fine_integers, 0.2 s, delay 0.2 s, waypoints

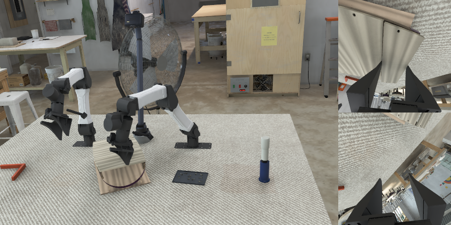R 409 -239 227, 70 13 -71, 37 78 50, 69. L 444 58 133, 13 -32 -94, 88 47 -3, 61. Camera 1657 535 852, -91 -20 -37, -18 98 -8
40869,-23933,22697,7223,22953,4624,6892,44388,5797,13287,14628,24414,-2974,6091

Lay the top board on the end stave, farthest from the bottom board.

40964,-23935,22664,7167,22952,4648,6891,44228,5565,12687,14675,24514,-2898,5745
